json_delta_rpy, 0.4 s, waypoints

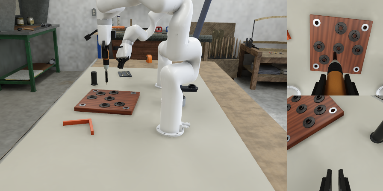R 361 -358 139, 22 54 -81, 79 -58 -18, 11. L 398 26 294, -1 -1 -100, -1 -100 1, 31. Camera 164 1414 565, 2 -94 -34, -100 -3 2

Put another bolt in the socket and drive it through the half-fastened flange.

{"right": {"position": {"x": -10.4, "y": -93.9, "z": -19.9}, "rotation": {"roll": -14.6, "pitch": 11.6, "yaw": -12.2}}, "left": {"position": {"x": 0.8, "y": 94.5, "z": -41.5}, "rotation": {"roll": 0.1, "pitch": 0.2, "yaw": 0.1}, "grip": 0.22}}
